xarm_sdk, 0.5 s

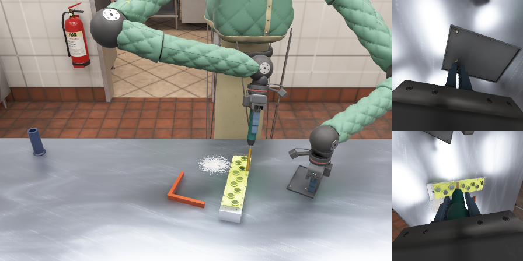R 603 -40 196, 42 -8 -90, 91 2 42, 34. L 702 168 17, 1 0 -100, -89 46 -1, 6. Base. Camera 1618 -223 877, -83 -1 -56, -1 100 0
right.set_servo_cartesian([603.4, -39.7, 196.3, 155.2, 4.4, 89.0])
right.set_gripper_position(263)
left.set_servo_cartesian([702.1, 168.3, 17.0, -179.6, 0.0, -117.2])
left.set_gripper_position(50)
base.move(0.0, 0.0, 0.0)

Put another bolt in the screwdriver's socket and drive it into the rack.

right.set_servo_cartesian([603.2, -39.6, 197.2, 155.1, 4.5, 89.0])
right.set_gripper_position(0)
left.set_servo_cartesian([677.6, 162.6, 23.5, -179.4, 0.5, -102.2])
left.set_gripper_position(52)
